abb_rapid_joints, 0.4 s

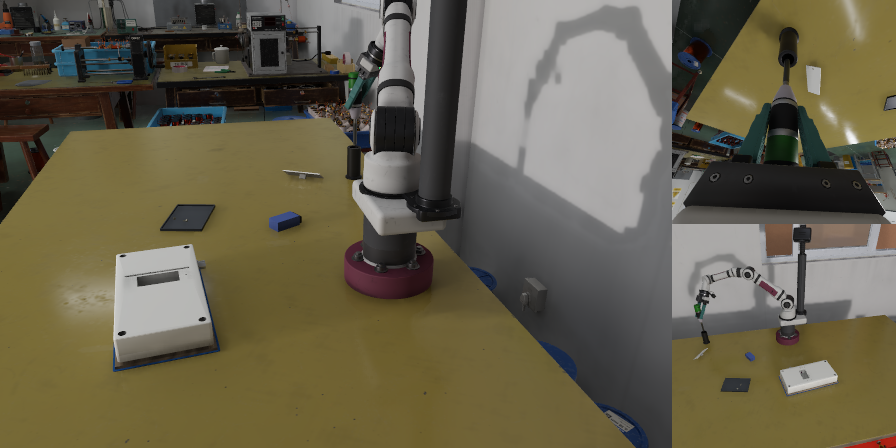R joints 108 46 60 10 72 -91, -79 -580 974, 33 -37 -87, 74 67 -1, 37. Camera 314 918 1303, -20 -89 -41, -97 22 0
MoveAbsJ [107.9,46.5,60.0,9.7,71.6,-91.4], vmax, fine, tool0;
g_MoveTo 36.6;

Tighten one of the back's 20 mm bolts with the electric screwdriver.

MoveAbsJ [105.6,39.1,69.0,10.8,71.6,-95.2], vmax, fine, tool0;
g_MoveTo 0.0;
